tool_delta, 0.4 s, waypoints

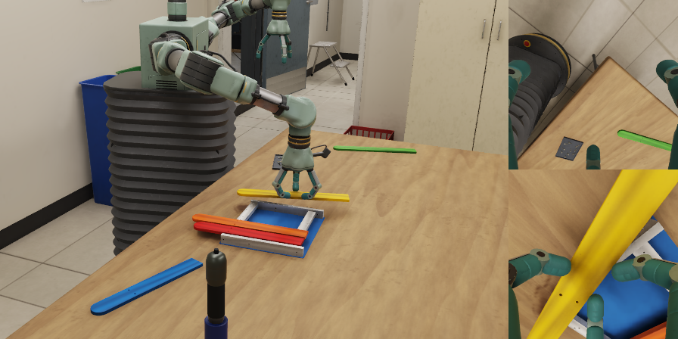R 129 612 1495, -1 100 5, -5 5 -100, 43, tips 0 -33 134, 23 16 132, -23 16 132. L 103 370 2391, -1 100 1, 67 0 74, 140, tips 0 78 147, 68 -39 147, -68 -39 147. Base. Camera 1421, 1 34 94, 100 -2 0

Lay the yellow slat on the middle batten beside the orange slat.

R499500499500500502485t500505498i499497499m502497499 L501499500500500500499t500500500i500500500m500500500 B524489385
